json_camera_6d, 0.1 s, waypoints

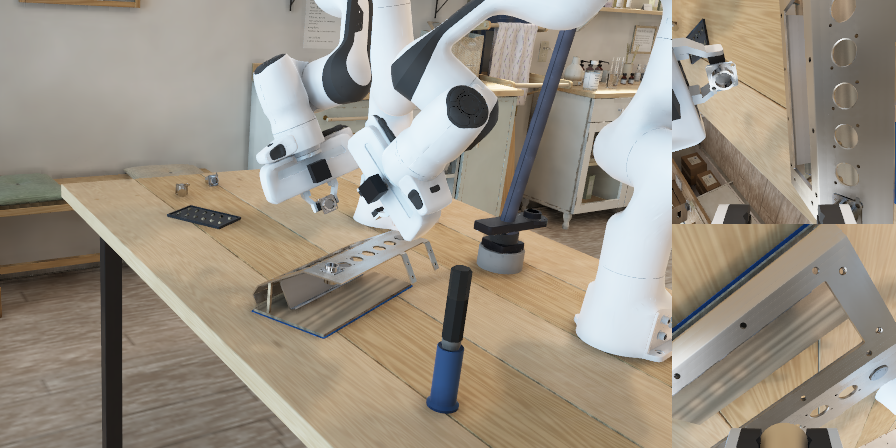R -22 -43 1498, 36 92 18, 87 -40 29, 22. L 62 -40 1328, -45 46 77, 50 84 -20, 34. Camera 595, 8 -95 -31
{"right": {"position": [-0.022, -0.043, 1.498], "rotation": [-0.342, -0.054, 0.938, 0.868, -0.400, 0.294], "gripper": 0.022}, "left": {"position": [0.062, -0.040, 1.328], "rotation": [0.737, -0.294, 0.609, 0.504, 0.839, -0.205], "gripper": 0.034}}

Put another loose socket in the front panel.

{"right": {"position": [-0.006, -0.043, 1.470], "rotation": [-0.394, 0.004, 0.919, 0.818, -0.454, 0.353], "gripper": 0.000}, "left": {"position": [0.068, -0.047, 1.328], "rotation": [0.741, -0.321, 0.589, 0.483, 0.865, -0.136], "gripper": 0.034}}
